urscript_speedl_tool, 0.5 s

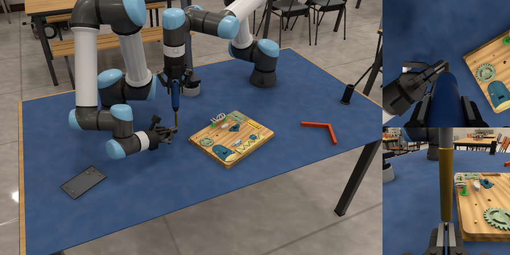R -75 847 1028, 71 23 67, 69 0 -72, 2. L -58 650 1043, 0 100 0, 98 0 20, 32. Camera 925, 0 63 78, 100 -1 0

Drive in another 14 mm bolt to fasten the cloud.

speedl(in_tool([0.000, 0.000, 0.000, 0.00, 0.00, 0.00]), a=5) # right
rq_move(254) # right
speedl(in_tool([0.001, -0.002, 0.005, -0.01, 0.00, -0.26]), a=5) # left
rq_move(255) # left
